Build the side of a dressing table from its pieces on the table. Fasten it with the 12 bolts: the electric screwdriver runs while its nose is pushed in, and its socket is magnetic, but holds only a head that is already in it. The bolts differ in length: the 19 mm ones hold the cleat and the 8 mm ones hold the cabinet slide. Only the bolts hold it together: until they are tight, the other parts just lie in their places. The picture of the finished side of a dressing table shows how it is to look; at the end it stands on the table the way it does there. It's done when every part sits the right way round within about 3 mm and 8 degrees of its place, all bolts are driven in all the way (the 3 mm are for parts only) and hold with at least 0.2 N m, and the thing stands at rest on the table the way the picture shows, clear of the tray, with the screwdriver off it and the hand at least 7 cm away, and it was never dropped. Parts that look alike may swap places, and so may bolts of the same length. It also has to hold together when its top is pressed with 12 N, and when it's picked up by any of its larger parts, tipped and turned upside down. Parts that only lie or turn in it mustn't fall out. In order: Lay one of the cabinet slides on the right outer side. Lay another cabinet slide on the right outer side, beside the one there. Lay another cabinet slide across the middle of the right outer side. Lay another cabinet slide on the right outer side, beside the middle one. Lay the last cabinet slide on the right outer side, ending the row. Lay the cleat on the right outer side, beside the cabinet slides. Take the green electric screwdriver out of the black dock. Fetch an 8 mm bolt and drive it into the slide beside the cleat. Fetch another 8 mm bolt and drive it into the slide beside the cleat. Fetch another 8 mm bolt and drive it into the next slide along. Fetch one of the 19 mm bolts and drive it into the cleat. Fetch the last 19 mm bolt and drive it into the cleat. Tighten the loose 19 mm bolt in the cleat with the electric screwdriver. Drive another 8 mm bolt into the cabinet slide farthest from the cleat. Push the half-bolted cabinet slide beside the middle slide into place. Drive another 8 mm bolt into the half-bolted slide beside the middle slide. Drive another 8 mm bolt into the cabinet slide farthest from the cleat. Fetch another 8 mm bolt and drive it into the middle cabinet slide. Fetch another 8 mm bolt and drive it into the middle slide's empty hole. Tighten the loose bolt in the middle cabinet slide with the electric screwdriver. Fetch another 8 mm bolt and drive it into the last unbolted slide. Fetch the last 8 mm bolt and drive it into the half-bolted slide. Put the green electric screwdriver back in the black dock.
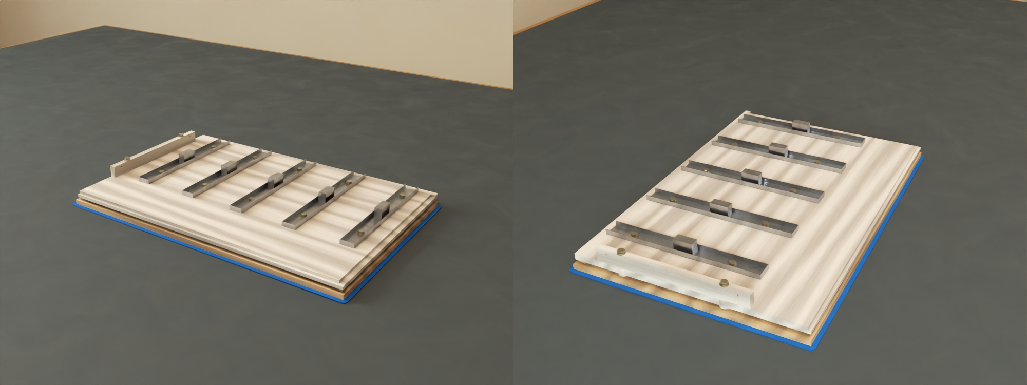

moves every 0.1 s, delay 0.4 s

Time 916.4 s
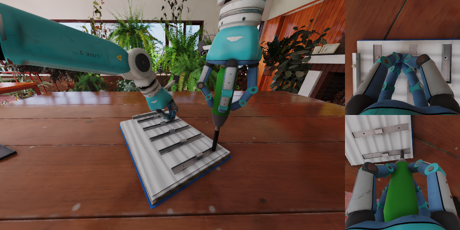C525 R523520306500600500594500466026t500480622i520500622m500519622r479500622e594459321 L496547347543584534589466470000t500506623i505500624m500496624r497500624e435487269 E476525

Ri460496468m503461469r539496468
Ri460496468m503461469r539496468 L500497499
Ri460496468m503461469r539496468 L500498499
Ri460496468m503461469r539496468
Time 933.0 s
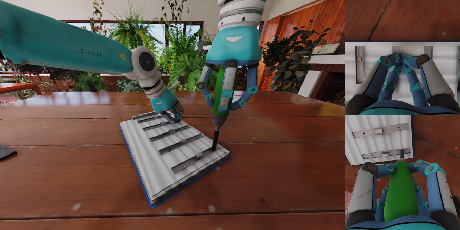C525 R523520306500600501594500466026t500480622i520500622m500519622r479500622e594459321 L500548341545585528589463473000t500506623i505500624m500496624r497500624e434487269 E476525

Ri460497468m503461468r539497468
Ri460497468m503461468r539497468
Ri460497468m503461468r539497468
Ri460497468m503461468r539497468
Ri460497468m503461468r539497468
Ri460497468m503461468r539497468
Ri460497468m503461468r539497468
Ri460497468m503461468r539497468
Ri460497468m503461468r539497468
Ri460497468m503461468r539497468
Ri460497468m503461468r539497468
Ri460497468m503461468r539497468 L499500500
Ri460497468m503461468r539497468 L500500499
Ri460497468m503461468r539497468 L501500498
Ri460497468m503461468r539497468 L502501496
Ri460497468m503461468r539497468
Ri460497468m503461468r539497468 L501500498
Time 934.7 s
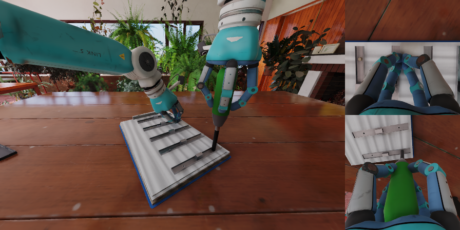C525 R523520306500600501594500466026t500480622i520500622m500519622r479500622e594459321 L500548341545585529589463473000t500506623i505500624m500496624r497500624e434487269 E476525

Ri460497468m503461468r539497468
Ri460497468m503461468r539497468
Ri460497468m503461468r539497468
Ri460497468m503461468r539497468
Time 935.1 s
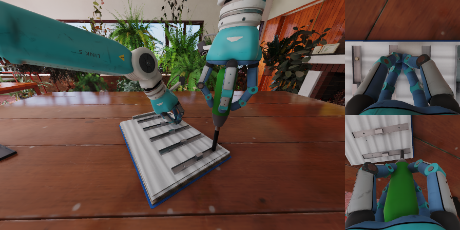C525 R523520306500600501594500466026t500480622i520500622m500519622r479500622e594459321 L501548340544585529589463473000t500506623i505500624m500496624r497500624e433487269 E476525

Ri460497468m503461468r539497468
Ri460497468m503461468r539497468
Ri460497468m503461468r539497468
Ri460497468m503461468r539497468
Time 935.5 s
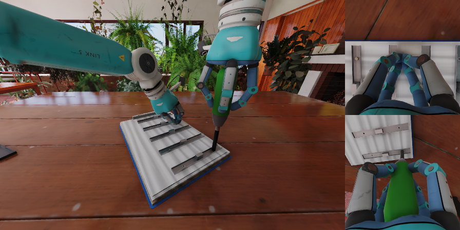C525 R523520306500600501594500466026t500480622i520500622m500519622r479500622e594459321 L501548340544585529589463473000t500506623i505500624m500496624r497500624e433487269 E476525

Ri460497468m503461468r539497468 L500500500
Ri460497468m503461468r539497468
Ri460497468m503461468r539497468 L500499501
Ri460497468m503461468r539497468
Ri460497468m503461468r539497468 L499500501
Ri460497468m503461468r539497468
Ri460497468m503461468r539497468
Ri460497468m503461468r539497468
Ri460497468m503461468r539497468
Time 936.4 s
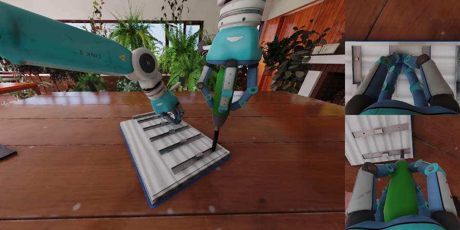C525 R523520306500600501594500466026t500480622i520500622m500519622r479500622e594459321 L501549340545585529589463473000t500506623i505500624m500496624r497500624e434487269 E476525

Ri460497468m503461468r539497468
Ri460497468m503461468r539497468
Ri460497468m503461468r539497468
Ri460497468m503461468r539497468
Ri460497468m503461468r539497468
Ri460497468m503461468r539497468 L499500502
Ri460497468m503461468r539497468
Ri460497468m503461468r539497468 L499499503
Ri460497468m503461468r539497468
Ri460497468m503461468r539497468
Ri460497468m503461468r539497468
Ri460497468m503461468r539497468
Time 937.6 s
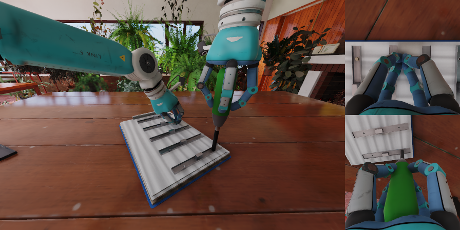C525 R523520306500600501594500466026t500480622i520500622m500519622r479500622e594459321 L501549340545585528589463473000t500506623i505500624m500496624r497500624e434487269 E476525

Ri460497468m503461468r539497468
Ri460497468m503461468r539497468
Ri460497468m503461468r539497468
Ri460497468m503461468r539497468
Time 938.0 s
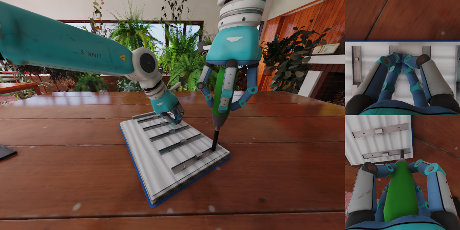C525 R523520306500600501594500466026t500480622i520500622m500519622r479500622e594459321 L501549340545585528589463473000t500506623i505500624m500496624r497500624e434487269 E476525

Ri460497468m503461468r539497468 L498500502
Ri460497468m503461468r539497468
Ri460497468m503461468r539497468 L498500503
Ri460497468m503461468r539497468
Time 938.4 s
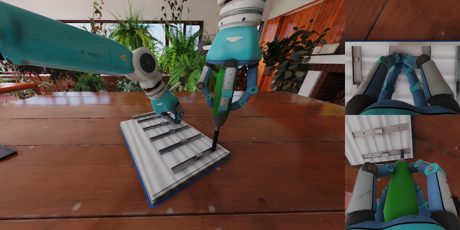C525 R523520306500600501594500466026t500480622i520500622m500519622r479500622e594459321 L501549340545585528589463473000t500506623i505500624m500496624r497500624e434487269 E476525

Ri460497468m503461468r539497468 L497500504
Ri460497468m503461468r539497468
Ri460497468m503461468r539497468
Ri460497468m503461468r539497468
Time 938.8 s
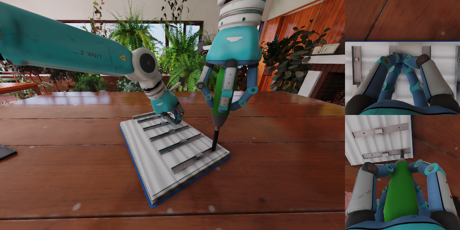C525 R523520306500600501594500466026t500480622i520500622m500519622r479500622e594459321 L501549340545585528589463472000t500506623i505500624m500496624r497500624e434487269 E476525

Ri460497468m503461468r539497468
Ri460497468m503461468r539497468
Ri460497468m503461468r539497468
Ri460497468m503461468r539497468
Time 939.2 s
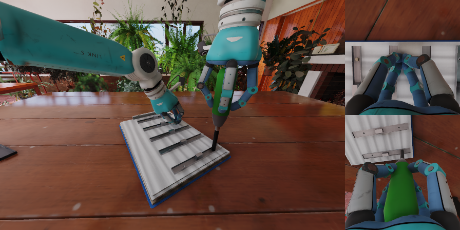C525 R525520306500600501594500465026t500480622i520500622m500519622r479500622e595459320 L503548341545585528588462472000t500506623i505500624m500496624r497500624e436487270 E476525

Ri460497468m503461468r539497468
Ri460497468m503461468r539497468
Ri460497468m503461468r539497468
Ri460497468m503461468r539497468
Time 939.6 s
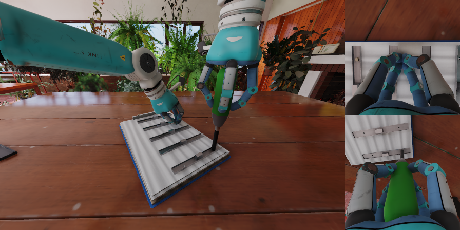C525 R523520306500600501594500466026t500480622i520500622m500519622r479500622e594459321 L501549341545585528588462472000t500506623i505500624m500496624r497500624e434487269 E476525

Ri460497468m503461468r539497468
Ri460497468m503461468r539497468
Ri460497468m503461468r539497468
Ri460497468m503461468r539497468
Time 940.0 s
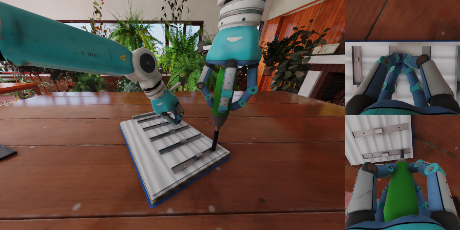C525 R523520306500600501594500466026t500480622i520500622m500519622r479500622e594459321 L501549341545585528588462472000t500506623i505500624m500496624r497500624e434487269 E476525

Ri460497468m503461468r539497468
Ri460497468m503461468r539497468
Ri460497468m503461468r539497468
Ri460497468m503461468r539497468
Ri460497468m503461468r539497468
Ri460497468m503461468r539497468 L497500504
Ri460497468m503461468r539497468
Ri460497468m503461468r539497468
Ri460497468m503461468r539497468
Ri460497468m503461468r539497468
Ri460497468m503461468r539497468
Ri460497468m503461468r539497468
Ri460497468m503461468r539497468
Ri460497468m503461468r539497468
Ri460497468m503461468r539497468
Ri460497468m503461468r539497468
Ri460497468m503461468r539497468
Ri460497468m503461468r539497468
Ri460497468m503461468r539497468
Ri460497468m503461468r539497468 L496500505
Ri460497468m503461468r539497468
Ri460497468m503461468r539497468
Ri460497468m503461468r539497468
Ri460497468m503461468r539497468
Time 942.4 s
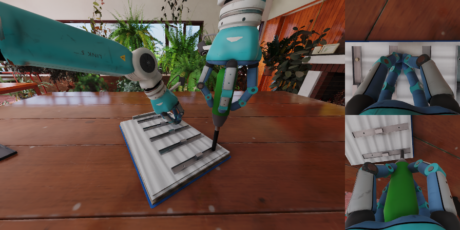C525 R525520306500600501594500465026t500480622i520500622m500519622r479500622e595459320 L503548341545585528588462472000t500506623i505500624m500496624r497500624e436487270 E476525

Ri460497468m503461468r539497468
Ri460497468m503461468r539497468
Ri460497468m503461468r539497468
Ri460497468m503461468r539497468
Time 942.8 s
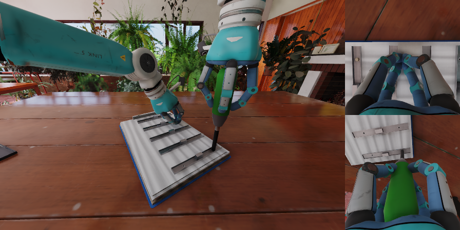C525 R525520306500600501594500465026t500480622i520500622m500519622r479500622e595459321 L503548341545585527588462472000t500506623i505500624m500496624r497500624e436487270 E476525

Ri460497468m503461468r539497468
Ri460497468m503461468r539497468 L496501505
Ri460497468m503461468r539497468
Ri460497468m503461468r539497468
Ri460497468m503461468r539497468
Ri460497468m503461468r539497468
Ri460497468m503461468r539497468
Ri460497468m503461468r539497468
Ri460497468m503461468r539497468
Ri460497468m503461468r539497468
Ri460497468m503461468r539497468
Ri460497468m503461468r539497468
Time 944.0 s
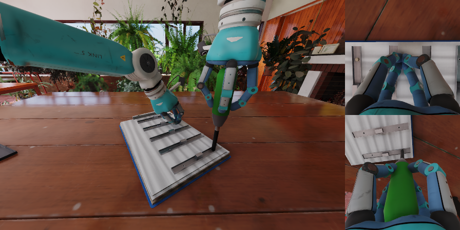C525 R525520306500600501594500465026t500480622i520500622m500519622r479500622e595459321 L503548341545585527588462472000t500506623i505500624m500496624r497500624e436487270 E476525

Ri460497468m503461468r539497468
Rt501531479i460497468m503461468r539497468
Rt501531479i460497468m503461468r539497468
Ri460497468m503461468r539497468
Ri460497468m503461468r539497468
Ri460497468m503461468r539497468
Ri460497468m503461468r539497468
Ri460497468m503461468r539497468
Ri460497468m503461468r539497468
Ri460497468m503461468r539497468
Ri460497468m503461468r539497468
Ri460497468m503461468r539497468
Ri460497468m503461468r539497468 L496501506
Ri460497468m503461468r539497468
Ri460497468m503461467r539497467
Ri460497468m503461468r539497468
Ri460497468m503461468r539497468
